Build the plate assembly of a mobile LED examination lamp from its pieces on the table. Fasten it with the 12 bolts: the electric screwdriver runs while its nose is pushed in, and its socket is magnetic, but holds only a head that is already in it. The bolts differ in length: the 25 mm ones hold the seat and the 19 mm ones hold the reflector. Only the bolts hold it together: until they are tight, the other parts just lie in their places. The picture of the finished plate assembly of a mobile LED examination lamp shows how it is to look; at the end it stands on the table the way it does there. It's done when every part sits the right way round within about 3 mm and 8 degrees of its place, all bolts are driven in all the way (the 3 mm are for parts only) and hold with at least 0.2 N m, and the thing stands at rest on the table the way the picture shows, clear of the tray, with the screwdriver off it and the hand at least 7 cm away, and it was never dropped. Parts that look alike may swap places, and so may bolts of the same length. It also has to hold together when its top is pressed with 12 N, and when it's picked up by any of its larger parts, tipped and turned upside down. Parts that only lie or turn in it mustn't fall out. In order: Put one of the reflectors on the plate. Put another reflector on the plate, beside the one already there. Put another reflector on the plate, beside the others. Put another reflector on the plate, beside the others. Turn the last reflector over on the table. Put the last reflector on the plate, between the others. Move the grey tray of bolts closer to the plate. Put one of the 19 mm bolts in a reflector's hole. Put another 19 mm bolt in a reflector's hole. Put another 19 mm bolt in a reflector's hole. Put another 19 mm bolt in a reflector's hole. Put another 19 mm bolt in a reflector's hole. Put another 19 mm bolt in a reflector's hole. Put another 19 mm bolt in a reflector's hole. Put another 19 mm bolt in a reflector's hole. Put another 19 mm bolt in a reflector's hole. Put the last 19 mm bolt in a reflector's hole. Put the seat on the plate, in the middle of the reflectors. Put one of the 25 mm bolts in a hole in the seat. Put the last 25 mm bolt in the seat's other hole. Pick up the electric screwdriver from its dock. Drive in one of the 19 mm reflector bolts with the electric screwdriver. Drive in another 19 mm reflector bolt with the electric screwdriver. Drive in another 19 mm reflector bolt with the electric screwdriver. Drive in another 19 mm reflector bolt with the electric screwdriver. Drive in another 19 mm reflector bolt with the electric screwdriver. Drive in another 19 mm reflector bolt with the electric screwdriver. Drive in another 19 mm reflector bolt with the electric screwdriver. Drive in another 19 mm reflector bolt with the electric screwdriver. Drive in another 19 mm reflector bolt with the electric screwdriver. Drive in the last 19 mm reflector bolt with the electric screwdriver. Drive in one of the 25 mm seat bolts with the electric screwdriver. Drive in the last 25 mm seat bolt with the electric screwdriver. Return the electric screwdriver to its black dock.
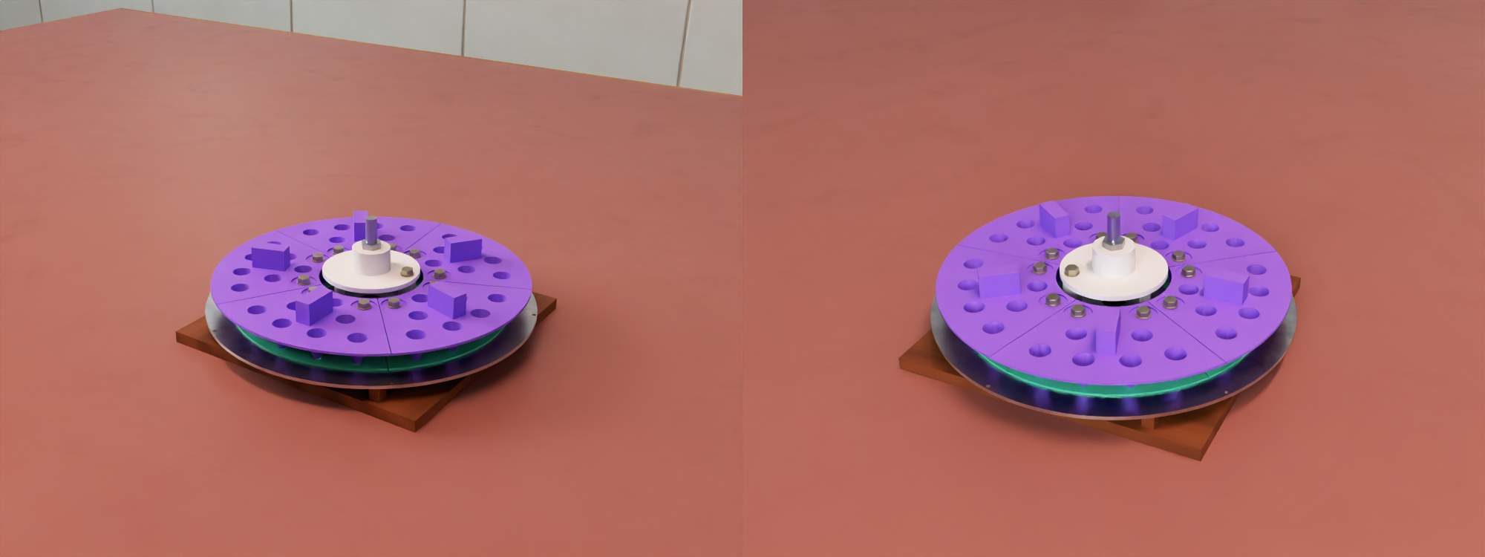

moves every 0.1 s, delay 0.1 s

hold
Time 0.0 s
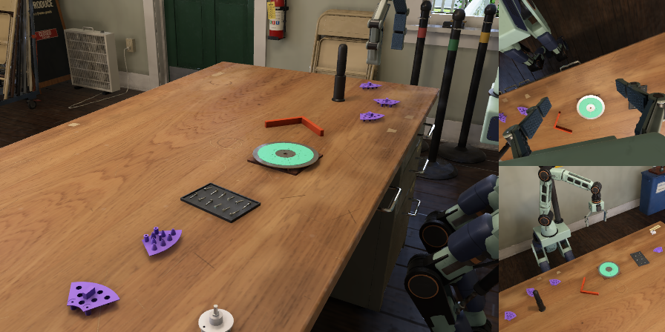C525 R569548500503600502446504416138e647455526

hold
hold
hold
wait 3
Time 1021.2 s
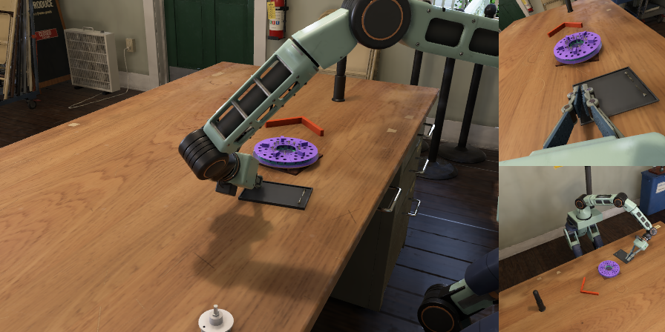C525 R501617491531556576593500462005e547521444

R500492500499500500500
R501484502498500501500
R502475505496500501500
R504466508493500502500e514460518
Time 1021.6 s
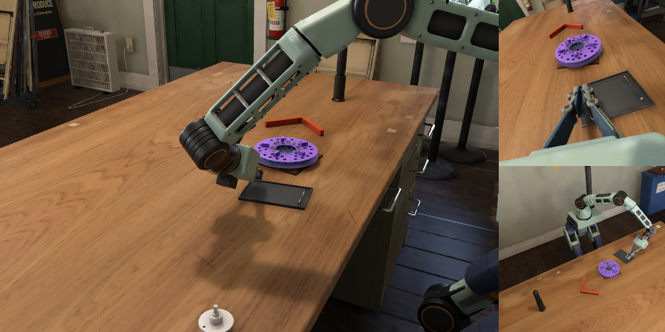C525 R502610492531559575593500462005e549514446

R506459511489500504500
R510454515485501505500
R512453518482501505500
R513457521479501506500
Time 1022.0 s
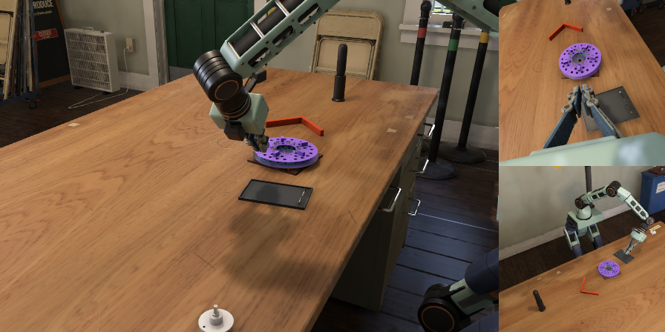C525 R506591498526575561593498463005e561490458

R514462522477502507500
R516470524476502507500
R516479526474501507500
R515489528473501508500
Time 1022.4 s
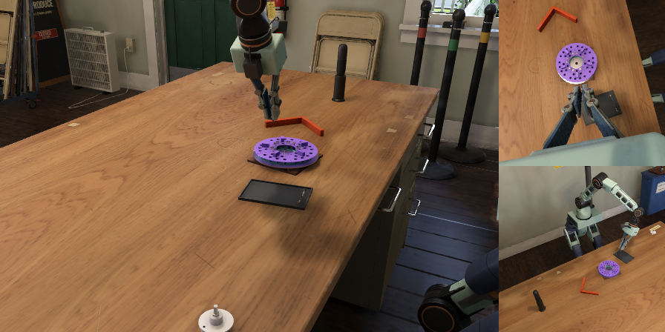C525 R513578508517594529593495462005e579476474

R515496528473501509500
R515507528472501509500
R515517528473501509500
R515530526474501508500
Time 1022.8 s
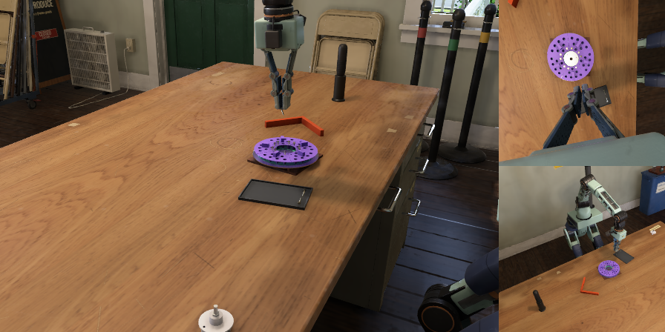C525 R519580520504599490593492464005e591478494

R514538522476501507500
R512544519479501507500
R509543515483501506500
R506536511489501504500
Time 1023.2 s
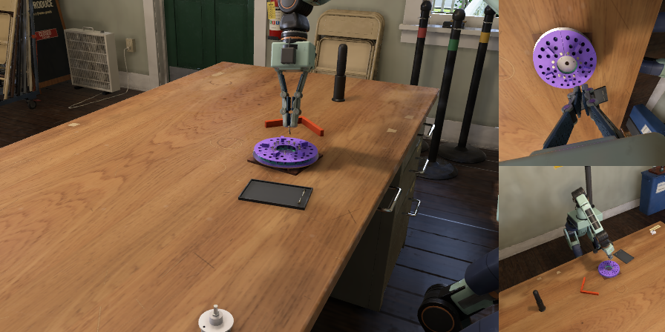C525 R525597528494591459593490466005e595496514

R504528508493501502500
R502518503
R501511501499500501500
hold
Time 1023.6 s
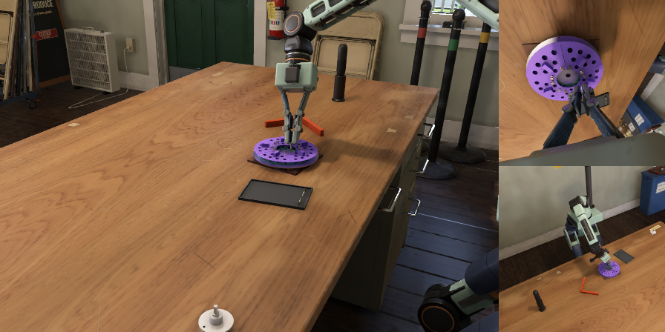C525 R526606530492588452593490466005e595504520

hold
hold
hold
hold
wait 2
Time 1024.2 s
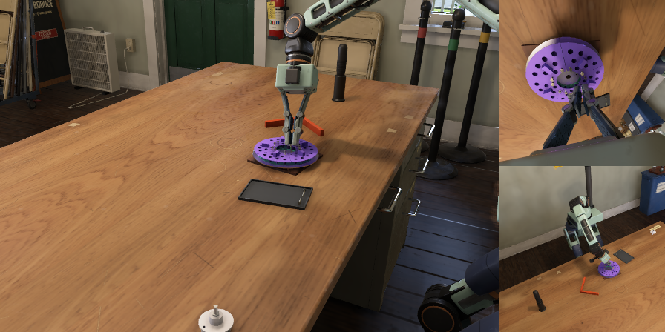C525 R526606530492588452593490466005e595504520

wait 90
R501501500501500501500
R501501499502500505500
R501501499503500507500
R501501500
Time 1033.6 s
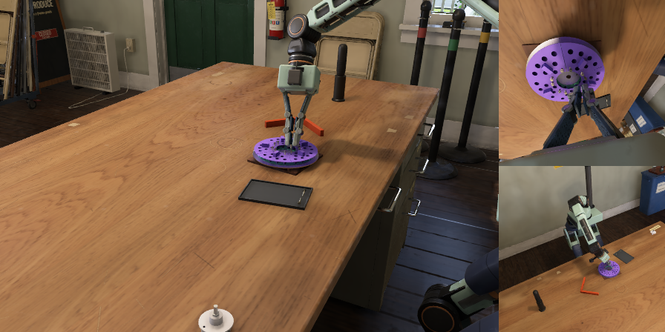C525 R526607530487588455594497466005e599501520

hold
R500502500
hold
R500501500
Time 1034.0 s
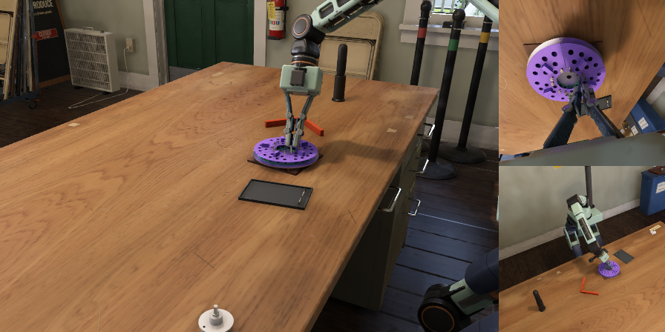C525 R526608530486588455594497466005e599501520

hold
R500501500
R500501500
R500501500
R500501500
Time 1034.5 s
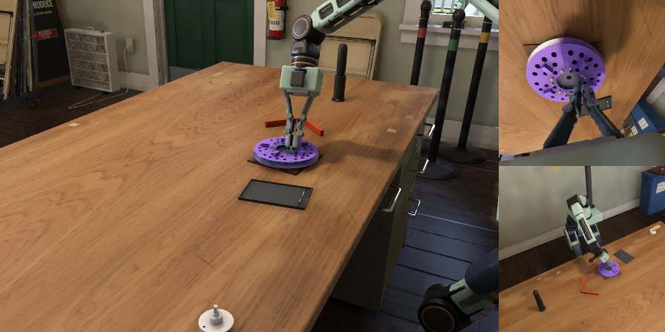C525 R526608530486588455594497466005e599502520

hold
R500501500
R500502499
hold
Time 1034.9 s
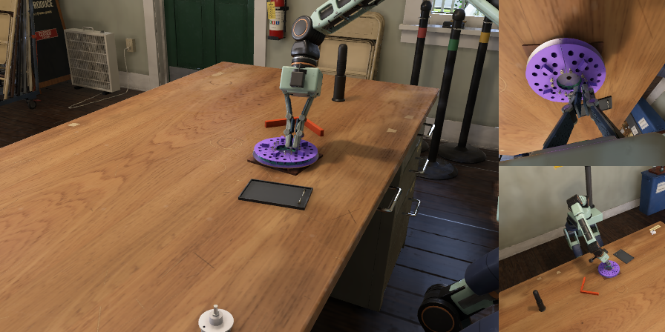C525 R526608530486588455594497466005e599502520

hold
hold
hold
hold
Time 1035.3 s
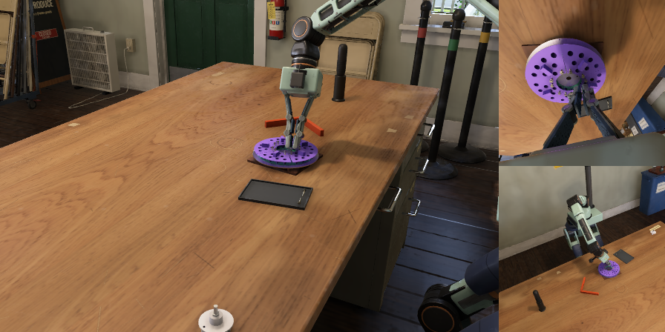C525 R526609530486588455594497466005e599502520

hold
hold
hold
hold
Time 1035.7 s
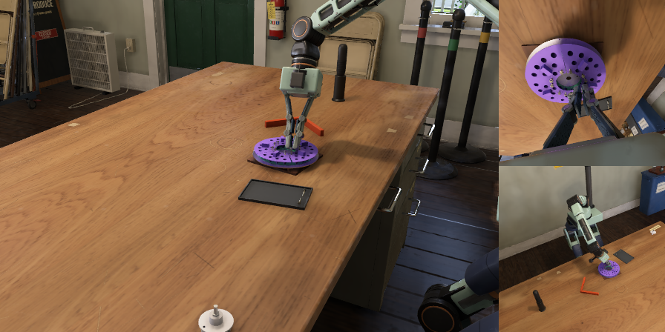C525 R526609530486588455594497466005e599502520

hold
hold
hold
hold
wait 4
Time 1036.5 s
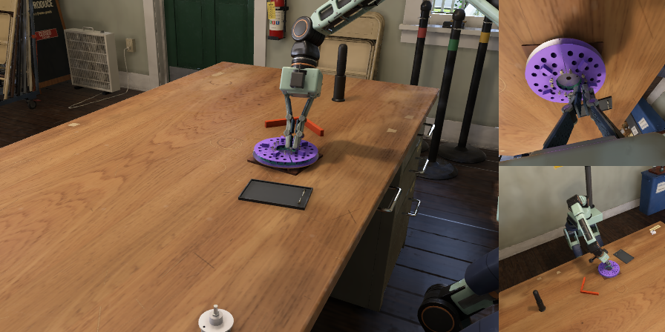C525 R526609530486588455594497466005e599502520

hold
hold
hold
hold
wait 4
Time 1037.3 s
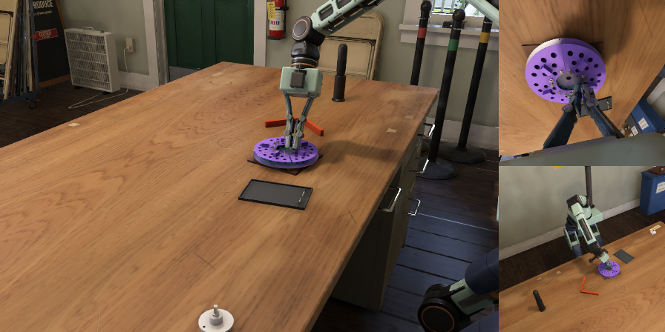C525 R526609530486588455594497466005e599502520

hold
hold
hold
hold
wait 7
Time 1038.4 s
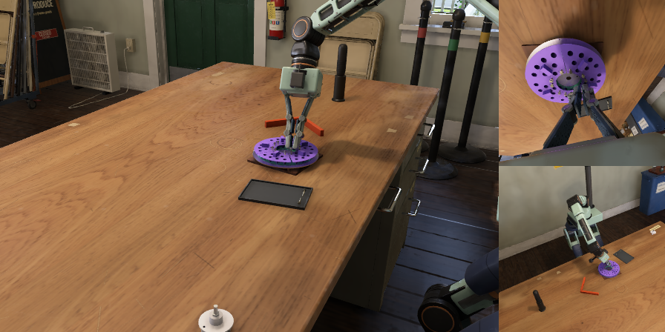C525 R526609530486588455594497466005e599502520

hold
hold
hold
hold
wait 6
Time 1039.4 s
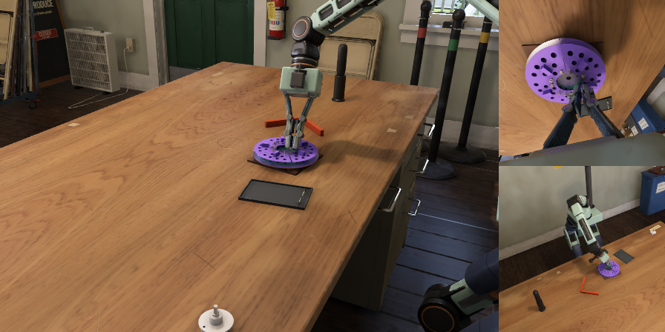C525 R526609530486588455594497466005e599502520

hold
hold
hold
hold
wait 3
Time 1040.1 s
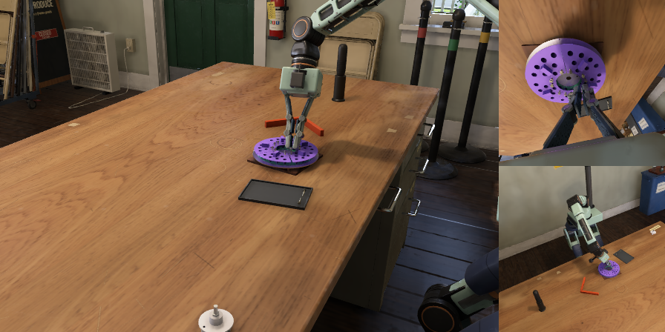C525 R526609530486588455594497466005e599502520

hold
hold
hold
hold
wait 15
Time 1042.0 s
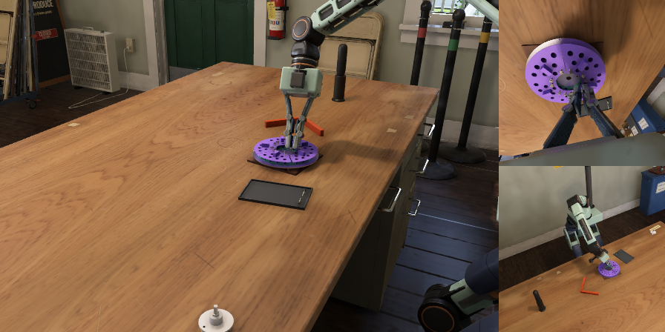C525 R526609530486588455594497466005e599502520

hold
hold
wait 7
R499500501
hold
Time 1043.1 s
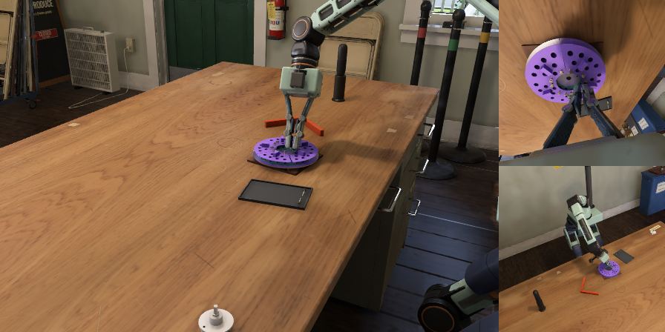C525 R526609530486588455594497466005e599502520

hold
R500500500500500501500
hold
hold
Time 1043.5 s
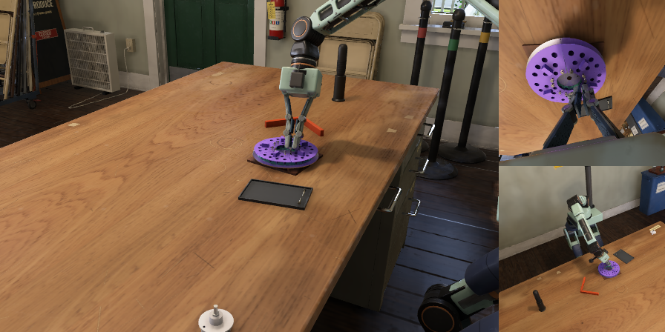C525 R526609530486588455594498466005e599502520

hold
hold
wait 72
R500501500500500500504
hold
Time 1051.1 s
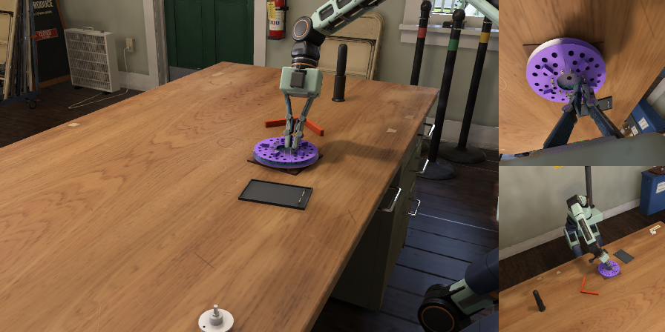C525 R526609530485588455594498466007e599502520

R500500500
hold
hold
hold
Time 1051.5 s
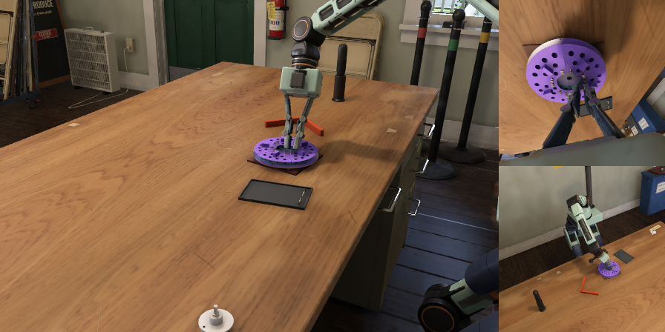C525 R526609530485588455594498466010e599502520

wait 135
R500499500
R500496500
R500492500
R499487499
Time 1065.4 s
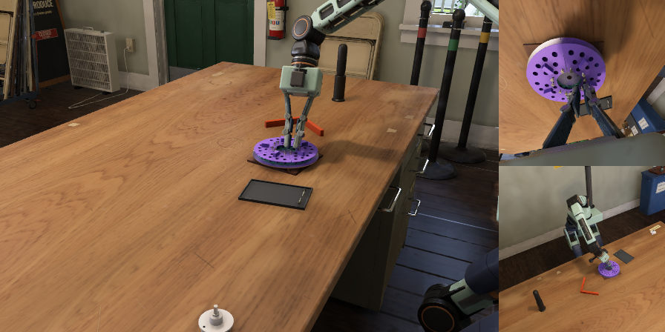C525 R526607530485588455594498466010e599501520

R496483495501499500500
R491482488
R486485478502498499500
R479490469503496500500
